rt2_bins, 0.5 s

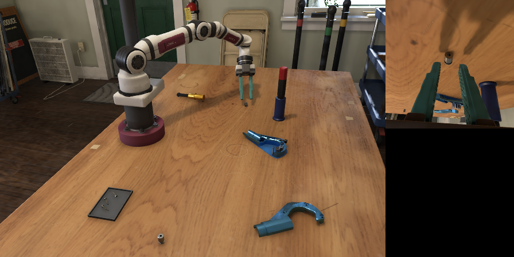R 338 341 38, 16 -56 -81, 96 26 1, 28. Camera 508 -885 581, -29 82 -49, 95 30 -5

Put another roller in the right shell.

0 127 128 127 121 126 127 167
